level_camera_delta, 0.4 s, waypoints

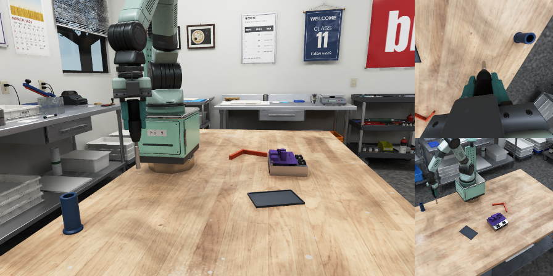R -198 121 727, 0 100 -1, -95 0 -33, 33. Camera 372, 0 22 98, 100 2 0

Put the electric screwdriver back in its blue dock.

R366505414500536500467
